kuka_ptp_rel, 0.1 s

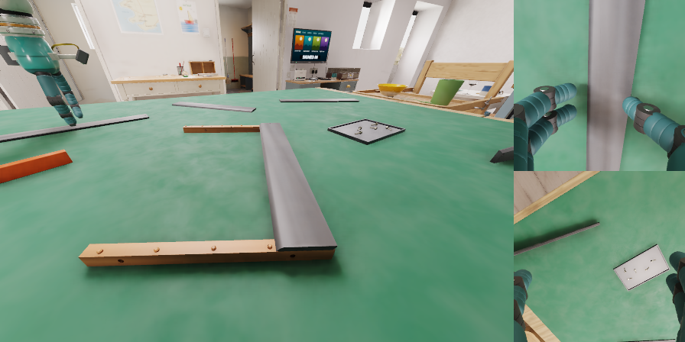R joints 104 100 -45 106 111 -111 -52, 432 -382 263, 0 0 -100, 0 100 0, 126, tips 0 -75 146, 12 74 147, -12 74 147. L joints 98 79 -74 73 -86 80 -125, 597 437 29, 3 3 -100, -78 -62 -4, 43, tips 0 31 145, 12 -29 147, -12 -30 147. Torso joints 356. Base. Camera 181 -1 138, 84 -1 -54, -1 -100 0

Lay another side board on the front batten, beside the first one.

L: PTP_REL {A1 -0.07, A2 -0.17, A3 -0.03, A4 -0.13, A5 -0.05, A6 -0.11, A7 0.01}
L: GRIP(44.0)
